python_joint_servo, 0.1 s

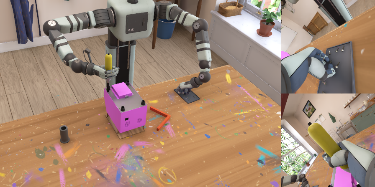R joints 131 85 27 105 -22 -30 -2, 503 -278 319, 8 100 2, 100 -8 1, 0, tips 13 39 101, 18 42 105, 6 39 103, -10 37 100. L joints 97 19 20 68 -5 -62 -137, 468 181 0, -3 -4 -100, 65 75 -6, 3, tips 14 -28 90, 15 -51 92, 6 -36 62, -9 -34 55. Torso joints 711. Base. Camera 1697 -772 1218, -69 37 -63, 42 90 7
right.servo_j([2.284, 1.478, 0.474, 1.840, -0.385, -0.523, -0.031])
right.gripper.move(0.000)
right.move_thumb(0.013, 0.039, 0.101)
right.move_index(0.018, 0.042, 0.105)
right.move_middle(0.006, 0.039, 0.103)
right.move_ring(-0.010, 0.037, 0.100)
left.servo_j([1.702, 0.332, 0.348, 1.190, -0.080, -1.083, -2.393])
left.gripper.move(0.003)
left.move_thumb(0.014, -0.028, 0.090)
left.move_index(0.015, -0.051, 0.092)
left.move_middle(0.006, -0.036, 0.062)
left.move_ring(-0.009, -0.034, 0.055)
torso.move(0.711)
base.move(0.000, 0.000, 0.000)

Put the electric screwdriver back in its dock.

right.servo_j([2.300, 1.486, 0.480, 1.844, -0.368, -0.524, -0.034])
right.move_thumb(0.018, 0.064, 0.085)
right.move_index(0.016, 0.021, 0.093)
right.move_middle(0.004, 0.033, 0.100)
right.move_ring(-0.010, 0.037, 0.099)
left.servo_j([1.698, 0.333, 0.348, 1.189, -0.081, -1.080, -2.395])
left.gripper.move(0.005)
left.move_thumb(0.015, -0.027, 0.091)
left.move_index(0.014, -0.052, 0.093)
